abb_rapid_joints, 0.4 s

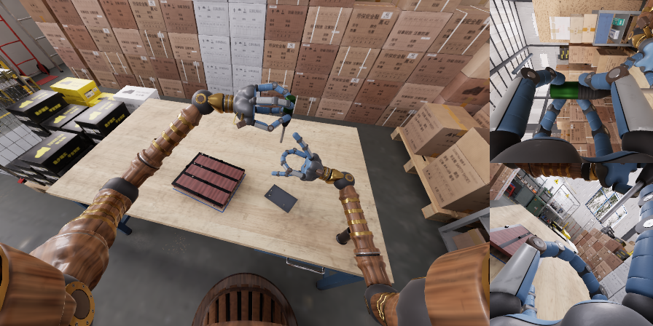R joints 90 23 -88 102 121 -67 8, 629 -160 260, 33 92 19, 94 -34 0, 0, tips 0 -7 162, 135 0 167, 0 7 162, -134 0 167. L joints 34 53 -64 105 116 -50 -3, 636 -142 498, -9 -100 -1, -72 7 -69, 39, tips 0 31 176, 30 2 177, -1 -28 177, -29 -1 177. Torso joints 356. Base. Head 0 50. Camera 114 -1 836, 64 0 -77, 0 -100 0
T_ROB_R: MoveAbsJ [90.4,23.2,-87.7,101.7,120.9,-66.7,7.7], vmax, fine, tool0;
T_ROB_R: g_MoveTo 0.0;
T_ROB_R: Set_thumb [0.0,-6.9,162.1];
T_ROB_R: Set_index [134.5,0.2,166.7];
T_ROB_R: Set_middle [0.0,7.4,162.1];
T_ROB_R: Set_ring [-133.7,-0.2,166.7];
T_ROB_L: MoveAbsJ [33.9,53.3,-64.1,105.2,116.5,-50.0,-3.2], vmax, fine, tool0;
T_ROB_L: g_MoveTo 39.5;
T_ROB_L: Set_thumb [0.0,31.1,176.5];
T_ROB_L: Set_index [30.2,1.6,176.7];
T_ROB_L: Set_middle [-1.2,-27.9,176.7];
T_ROB_L: Set_ring [-28.5,-1.5,176.7];
Set_torso [356.3];
Set_base [0.0,0.0,0.0];
Set_head [0.0,50.1];

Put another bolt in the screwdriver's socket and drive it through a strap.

T_ROB_R: MoveAbsJ [90.3,23.2,-87.6,101.6,120.9,-66.7,7.7], vmax, fine, tool0;
T_ROB_R: Set_thumb [0.0,-6.0,161.5];
T_ROB_R: Set_index [134.8,0.2,166.4];
T_ROB_R: Set_middle [0.0,6.8,161.4];
T_ROB_R: Set_ring [-133.8,-0.2,166.6];
T_ROB_L: MoveAbsJ [37.1,48.2,-69.9,109.1,108.1,-43.7,-1.5], vmax, fine, tool0;
T_ROB_L: g_MoveTo 25.0;
T_ROB_L: Set_thumb [-3.0,11.1,165.5];
T_ROB_L: Set_index [-1.3,-17.8,156.0];
T_ROB_L: Set_middle [18.0,3.5,155.8];
T_ROB_L: Set_ring [1.6,17.5,157.3];
Set_head [-0.1,50.2];
